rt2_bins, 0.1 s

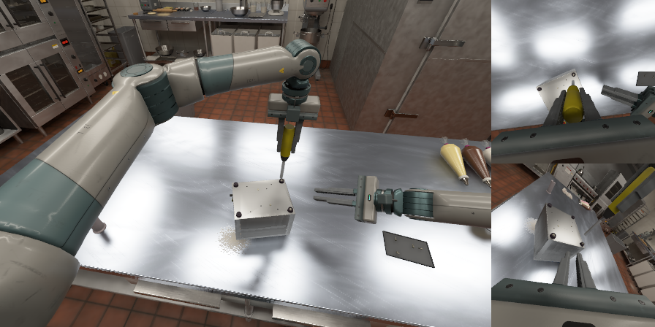R 605 -161 195, 34 83 -44, 86 -9 50, 15. L 660 -36 335, 1 0 -100, 0 -100 0, 32. Camera 139 10 753, 71 11 -69, 15 -99 0

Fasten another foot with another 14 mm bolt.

0 128 111 126 106 112 126 225 118 131 135 128 128 128 210
